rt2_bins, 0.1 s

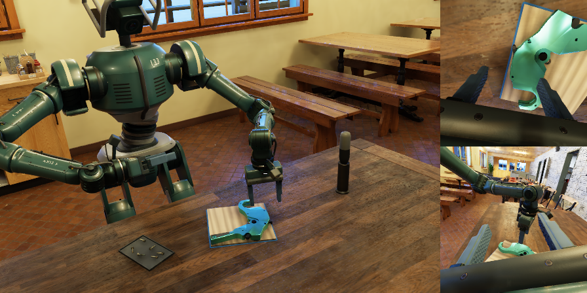R 413 -45 287, 0 100 0, 94 0 34, 73. L 488 234 82, 0 4 -100, -40 -92 -4, 76. Base. Camera 1382 -381 740, -81 43 -39, 49 87 -7

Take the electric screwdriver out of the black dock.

0 128 128 128 128 128 128 86 136 149 139 133 130 132 78 128 128 128
